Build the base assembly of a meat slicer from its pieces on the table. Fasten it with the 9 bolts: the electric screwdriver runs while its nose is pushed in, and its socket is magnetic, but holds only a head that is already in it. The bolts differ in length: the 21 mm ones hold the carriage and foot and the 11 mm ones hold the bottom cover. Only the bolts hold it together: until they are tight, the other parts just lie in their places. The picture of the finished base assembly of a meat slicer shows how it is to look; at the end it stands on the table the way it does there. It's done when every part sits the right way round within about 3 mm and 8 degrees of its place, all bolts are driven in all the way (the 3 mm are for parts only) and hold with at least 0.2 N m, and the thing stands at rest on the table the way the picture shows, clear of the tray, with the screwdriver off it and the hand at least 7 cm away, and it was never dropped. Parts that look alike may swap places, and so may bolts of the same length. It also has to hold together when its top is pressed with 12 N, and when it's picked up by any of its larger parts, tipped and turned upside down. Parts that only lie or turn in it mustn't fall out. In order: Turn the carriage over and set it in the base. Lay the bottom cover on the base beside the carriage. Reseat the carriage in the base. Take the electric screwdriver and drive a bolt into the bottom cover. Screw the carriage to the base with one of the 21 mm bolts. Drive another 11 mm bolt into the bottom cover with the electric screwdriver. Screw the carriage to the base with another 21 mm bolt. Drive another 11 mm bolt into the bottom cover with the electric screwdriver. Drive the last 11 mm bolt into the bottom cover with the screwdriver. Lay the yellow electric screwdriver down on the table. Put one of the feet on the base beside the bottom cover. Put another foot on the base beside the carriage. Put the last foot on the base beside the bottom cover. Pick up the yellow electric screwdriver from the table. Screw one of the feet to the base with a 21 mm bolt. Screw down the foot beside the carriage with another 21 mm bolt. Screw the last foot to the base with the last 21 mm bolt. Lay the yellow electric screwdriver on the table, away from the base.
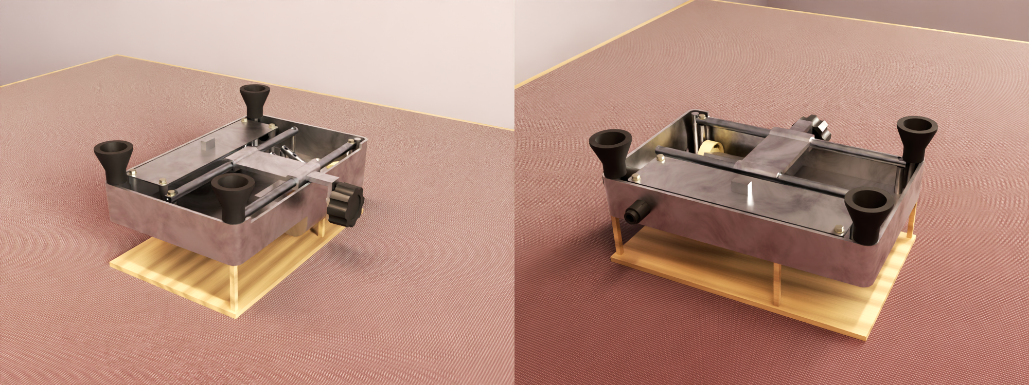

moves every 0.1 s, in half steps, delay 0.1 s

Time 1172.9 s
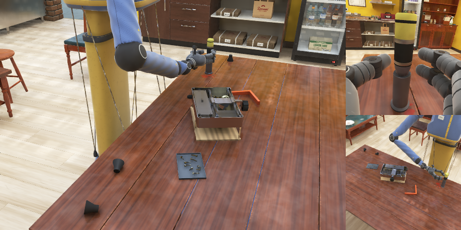C529 R549656716552499585585499448040t500469675i515532677m485532677e459604555

R518498530i500505501
R516496528
R510496520
hold
hold
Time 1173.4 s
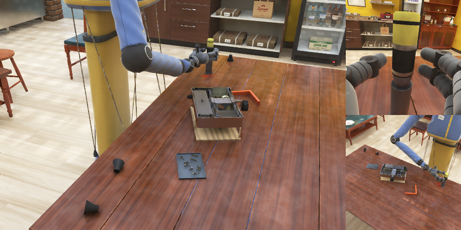C529 R553655722552499585585499448053t500461677i515537678m485537678e464608560

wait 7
Rt500505500i500495500m500495500
hold
Rt500505500i500495500m500495500
Rt500505500i500495500m500495500
Rt500505500i500495500m500495500
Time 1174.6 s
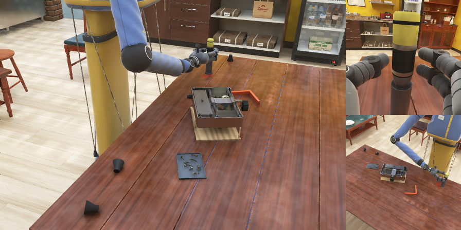C529 R553655722553499585585499447044t500466677i515533678m485533678e464608560

Rt500505500i500495500m500495500
Rt500505500i500495500m500495500
Rt500502500i500495500m500495500
Rt500503499i500498499m500498499
Rt500511496i500492497m500492497
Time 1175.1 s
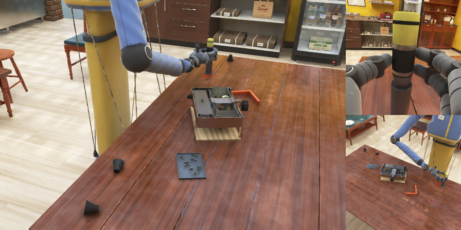C529 R553655722553499585585499447034t500471677i515527679m485527679e464608560

Rt500520493i500486495m500486495
Rt500522492i500484495m500484495
Ri500484495m500484495
Rt500521492
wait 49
R500494502
R498472504
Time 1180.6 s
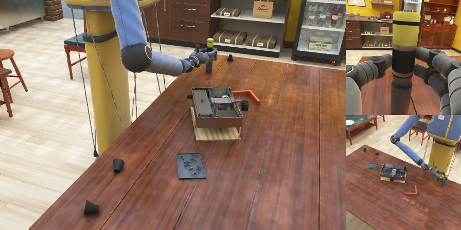C529 R553655722552499585585499448031t500473676i515526678m485526678e464608560

R498448504e506482482
R498430506m500483495
R498424506
R498422504e508474476
R500422502
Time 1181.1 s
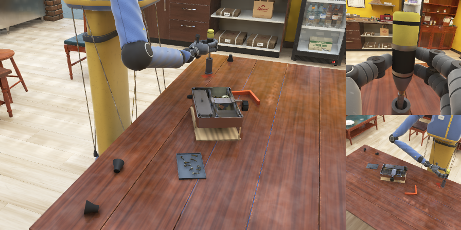C529 R553640723553499585585499447031t500473676i515526678m485526678e465604556

R498422498500498500500
R494426488498498502500
R490438458494496506500e496442442
R485454426490494512500
R485462406488494516500m500484495e477398410
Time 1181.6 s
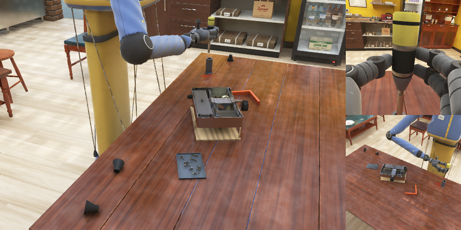C529 R552622716551504586586500449031t500473676i515526678m485526678e466595547

R485466400488492518500
R485468400486492518500
R483468402486492518500e461384426
R483470402486494518500
R485474400486494516500
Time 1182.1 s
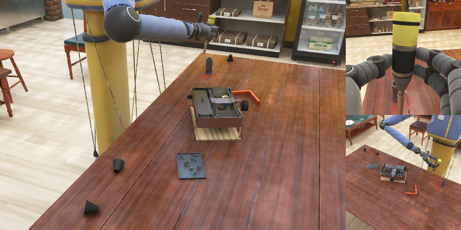C529 R547614689544523587588509453031t500473676i515526678m485526678e457567526

R483478400486496514500e446398448
R483478398484498514500
R483484398484498516500
R483486400484498514500
R487486398484498514500
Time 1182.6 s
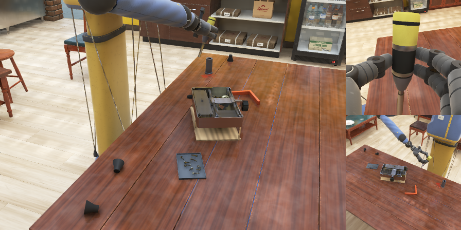C529 R542610661538540583587515453031t500473676i515526678m485526678e442541513

R487484398484498514500e442426482
R485484398484500514500
R483484398484502514500
R479486398484504512500
R479488400484504510500
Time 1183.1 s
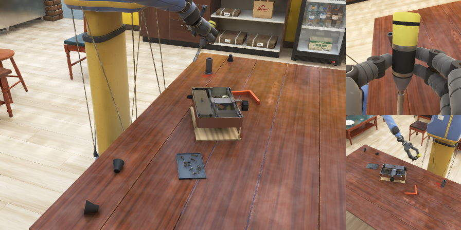C529 R538608633533556576584519450031t500473676i515526678m485526678e425524509

R481490402486504510500e444454500
R485488402486506512500
R485488400484506512500
R481492400484506512500
R479496402484508510500
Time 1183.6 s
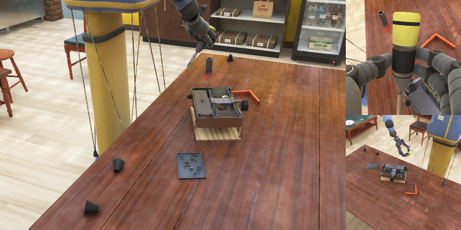C529 R533606606531568566580519443031t500473676i515526678m485526678e410513510

R479498402484510510500
R479498400486510510500e462476508
R483498398486510510500
R483500398486512508500
R481502398486512508500
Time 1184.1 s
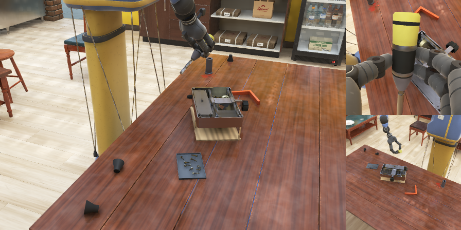C529 R527607578530579554572518434031t500473676i515526678m485526678e399507512

R483496398486512508500
R483496398486512510500
R483498398486514510500
R483500400486516508500
R481504400486516508500
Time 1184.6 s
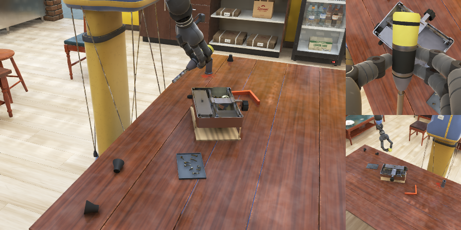C529 R523607551529586541563515423031t500473676i515526678m485526678e392504514

R479508398488516508500
R479508400488518508500
R479506400488518508500
R479502400488518508500
R479502402488518508500
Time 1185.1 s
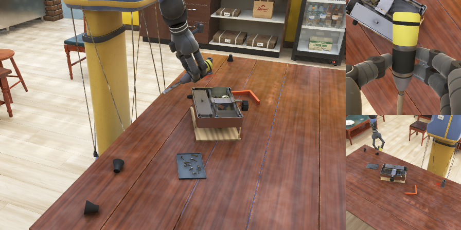C529 R517610523528592528549511414031t500473676i515526678m485526678e388502515

R481506400488520508500
R483512400490520510500
R485516398490522508500
R487518398490522508500
R483520402492522508500
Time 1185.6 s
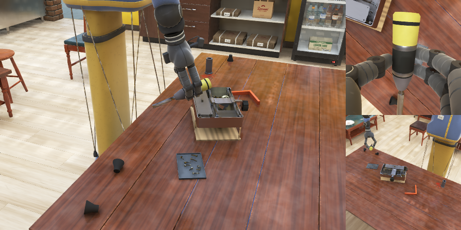C529 R513615495525596515531507405031t500473676i515526678m485526678e390503514

R483522406492522508500
R481520406490522508500
R481518412492520508500
R481514424492518506500
R485508438492516506500
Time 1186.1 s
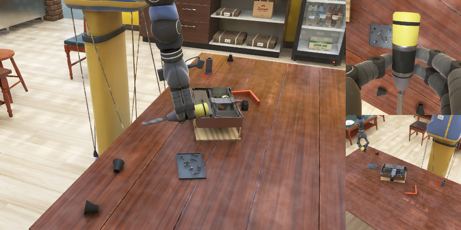C529 R508621469520598506513504401031t500473676i515526678m485526678e396506512

R490500452494512504500e528504494
R496496468496508502500
R496496484
hold
hold
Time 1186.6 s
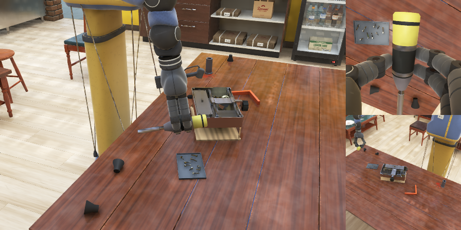C529 R506623459517598502505501400031t500473676i515526678m485526678e400506511

R498494502498502500500
hold
hold
hold
hold
hold
hold
hold
hold
hold
hold
hold
hold
hold
Rm500483494
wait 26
Rm500484495
hold
hold
hold
hold
hold
hold
hold
hold
hold
hold
hold
R506496514502496500500
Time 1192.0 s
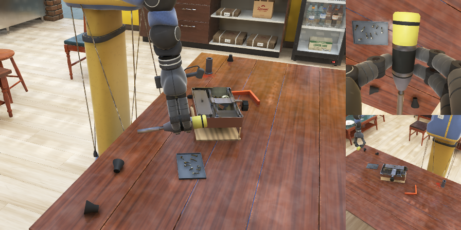C529 R506623459517598501504500400030t500473676i515526678m485526678e400506512

R516502532504488500500
R528512550508480500500
R537522564512472500500
R541532572514468500500
R541540578514468498500
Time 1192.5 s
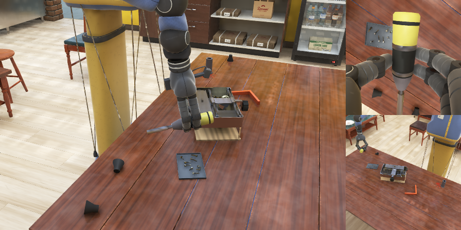C529 R513627470517598511521507403030t500473676i515526678m485526678e405509511

R543544580514468496500
R543544578514470496500
R541546576514470496500
R539552574512470496500e564536497
R541558574512470496500
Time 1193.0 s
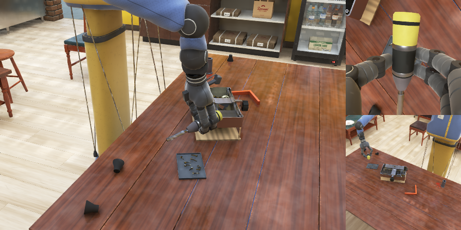C529 R525641491514595528549518415030t500473676i515526678m485526678e417518509

R547560572512472494500
R545558570512474494500i500484495
R539552566512476494500
R528548554508480496500
R518544536506484496500
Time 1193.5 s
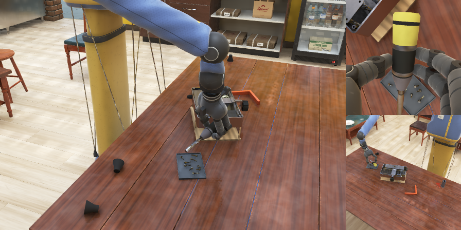C529 R536658509510591541569524432030t500473676i515526678m485526678e434529510

R508538520
R502534506502496498500
R498522500
hold
R498496502498502500500
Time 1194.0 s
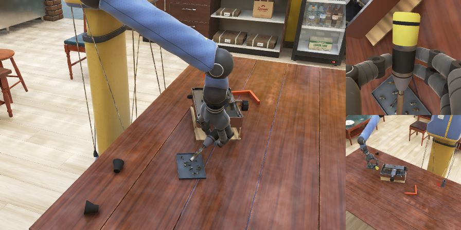C529 R538668513508589544574524437030t500473676i515526678m485526678e442536512

Re510498500
hold
hold
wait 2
R498494502
hold
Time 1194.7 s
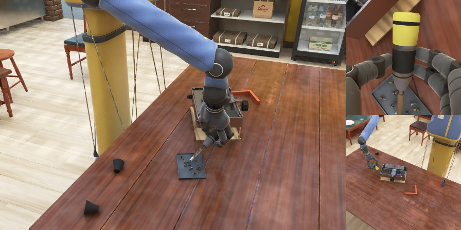C529 R538668513509590544573524436030t500473676i515526678m485526678e442535512

hold
hold
hold
hold
Rt500520493
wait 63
R500496502
R508502494
R516512488500502500500
R514514488500504498500
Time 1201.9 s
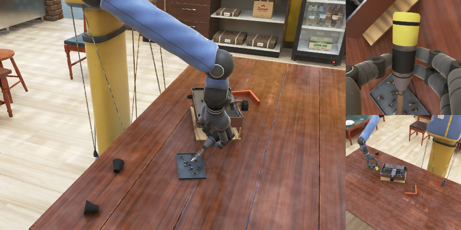C529 R540669511509590544573524436030t500473676i515526678m485526678e443535512

R508512494
R500508500
R498508502
R496502502
hold
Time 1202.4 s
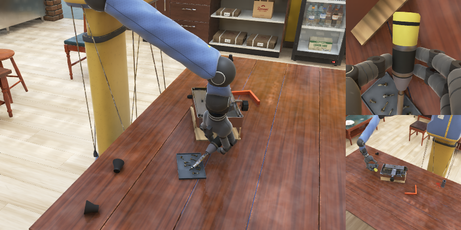C529 R541674510510589544572523435030t500473676i515526678m485526678e446538513

hold
hold
R498496502
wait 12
R496494500
R494494498502502498500
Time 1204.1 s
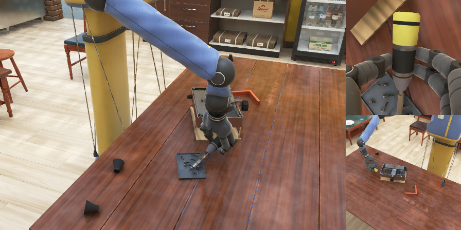C529 R541674510510590543572523435030t500473676i515526678m485526678e446539513

R494496498
R496496498
R494494496
R488494492
R482494486
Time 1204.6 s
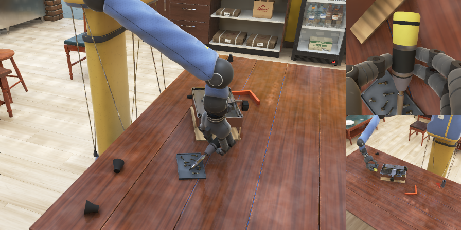C529 R540674509511589544572523435030t500473676i515526678m485526678e445539513

R480494484
R480494482
R480494482
R482494486
R482494490
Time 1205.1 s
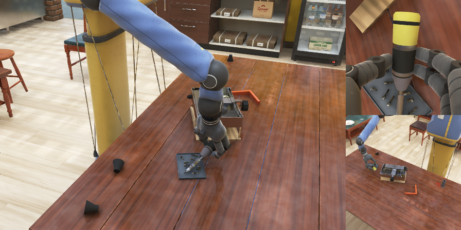C529 R535674504511589544572523435030t500473676i515526678m485526678e443538513

R482496494500496500500
R480496498500492500500
R480496506500486500500
R480498512500480500500
R482498516500478500500
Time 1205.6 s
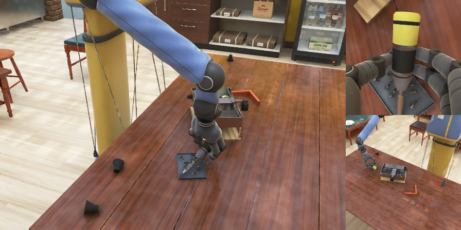C529 R530674502509589545576523439030t500473676i515526678m485526678e442537513

R480494518500476500500
R478492516500476500500e524496500
R480494516502478500500
R484494508502484500500
R490496500500490500500
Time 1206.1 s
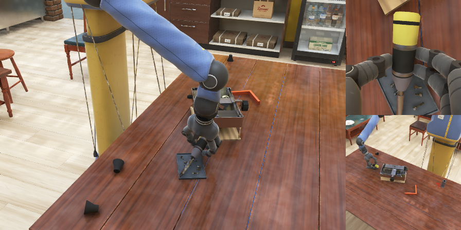C529 R525674506499589546587523456030t500473676i515526678m485526678e445535512

R494496498500494500500
R496494500
R496494500
hold
hold
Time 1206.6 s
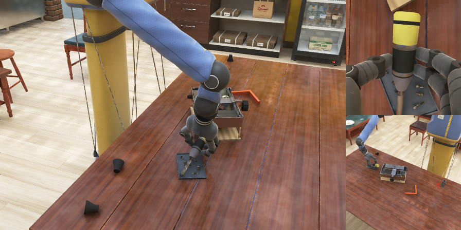C529 R524674505497589546589523461030t500473676i515526678m485526678e446535512

hold
hold
hold
hold
hold
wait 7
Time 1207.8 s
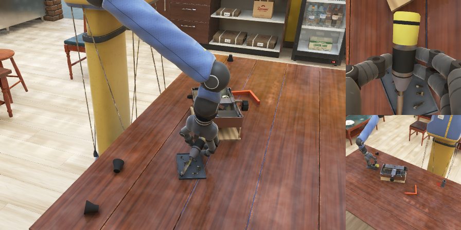C529 R524674505497589546589523461030t500473676i515526678m485526678e446535512

hold
hold
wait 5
R496496502498500498500
R490498508492496492500
R484500512486494486500
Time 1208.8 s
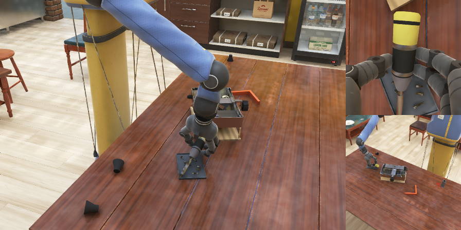C529 R523674506498590545589522461030t500473676i515526678m485526678e445535512

R486500510484500484500
R492500506484506482500
R496496504488508480500
R496494502490508478500
R496494502490508478500
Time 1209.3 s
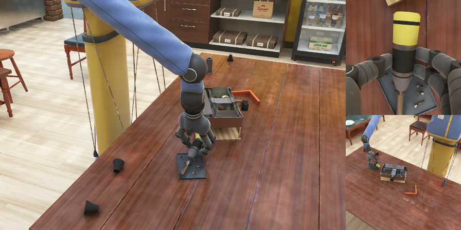C529 R522676507512594532591503458030t500473676i515526678m485526678e428531511

R496492502490508478500
R496492502490508478500
R496494504490508478500
R494494504492508478500
R496494502492508476500
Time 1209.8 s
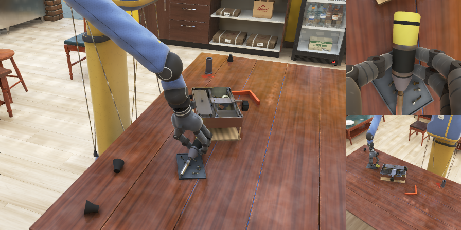C529 R522676507531593522586483452030t500473676i515526678m485526678e413526511

R496494502490508476500
R494494504490508478500i500483494
R494494504490508478500
R496494504490508478500
R496494504490508478500
